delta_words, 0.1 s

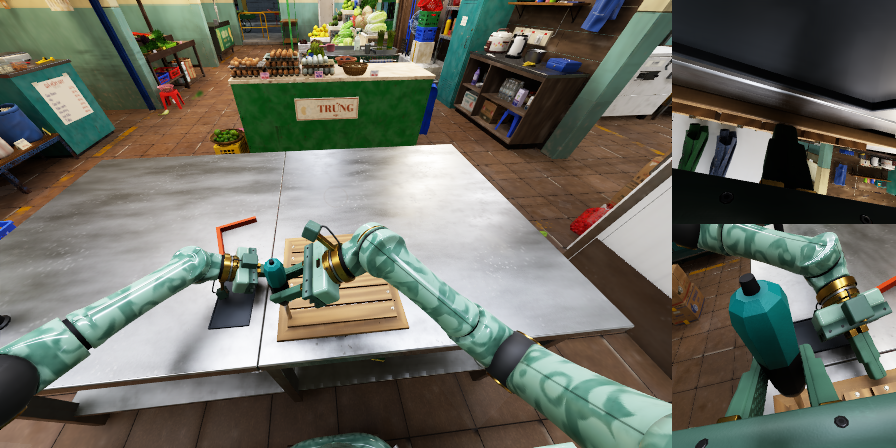R -111 398 221, -86 50 -6, -6 1 100, 32. L -150 531 343, 84 49 23, -27 0 96, 0. Base. Head -6 45. Camera 561, 0 71 71, 100 0 0

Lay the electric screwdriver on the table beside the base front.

R left 1 down 4 away 1 tipaway 0 close 10 L left 1 down 3 tipaway 0 open 1 B500500500
